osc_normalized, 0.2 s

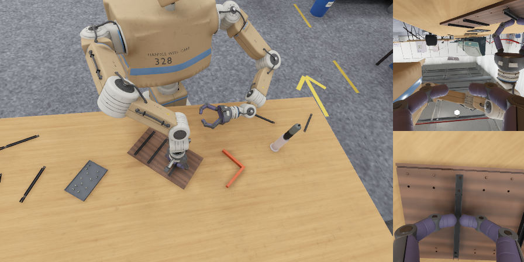R 452 -160 775, 0 0 -100, -86 -52 0, 4, tips 0 -11 130, 0 9 131. L 333 12 895, -26 -97 0, 97 -26 0, 28, tips 0 22 130, 0 -22 130. Base. Camera 718 -320 1637, -38 33 -86, 47 87 12

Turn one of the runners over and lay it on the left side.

[0.003, -0.009, -0.002, 0.000, 0.000, 0.000, 1.00, 0.000, 0.000, 0.000, 0.000, 0.000, 0.000, 0.000, 0.000, 0.000, 0.000, 0.000, 0.000, 0.56, 0.000, 0.000, 0.000, 0.000, 0.000, 0.000, 0.000, 0.000, 0.000]
